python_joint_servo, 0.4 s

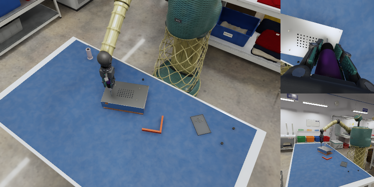R joints 124 -3 10 68 -8 -57 -8, 935 -103 991, 1 0 -100, 34 -94 0, 34. Torso joints 646. Base. Camera 1575 585 2132, -49 -33 -81, -56 83 -1
arm.servo_j([2.163, -0.045, 0.180, 1.180, -0.142, -0.988, -0.132])
arm.gripper.move(0.034)
torso.move(0.646)
base.move(0.000, 0.000, 0.000)

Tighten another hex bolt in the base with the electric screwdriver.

arm.servo_j([2.169, -0.045, 0.179, 1.181, -0.141, -0.991, -0.132])
arm.gripper.move(0.025)
